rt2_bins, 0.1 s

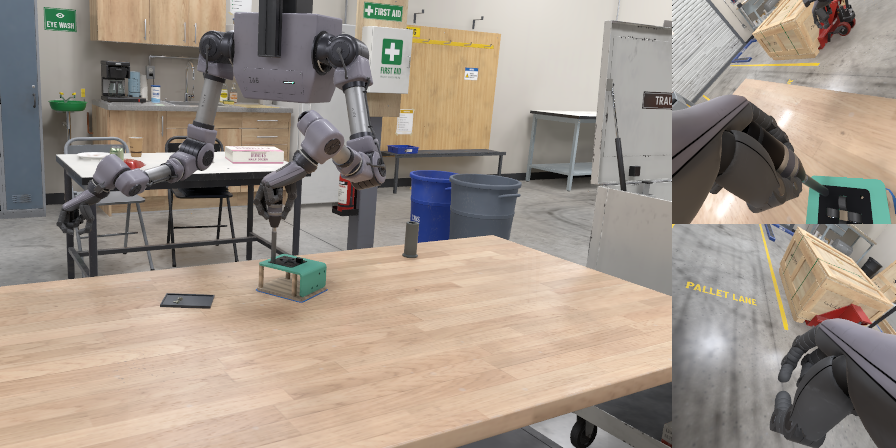R 456 -424 32, 8 5 -100, 42 -91 -1, 2, tips 15 34 109, 22 58 110, 5 44 74, -11 40 66, -27 38 59. L 455 248 195, 1 -4 -100, -47 88 -4, 25, tips 15 -28 124, 22 -68 125, 5 -68 125, -12 -43 56, -28 -40 51. Base. Camera 1854 1073 560, -88 -42 -23, -44 90 6

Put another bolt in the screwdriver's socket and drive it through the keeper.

0 128 128 128 128 128 128 250 128 128 128 128 128 128 128 128 128 128 128 128 128 128 128 128 128 133 128 128 128 229 128 128 128 128 128 128 128 128 128 128 128 128 128 128 128 128 128 128
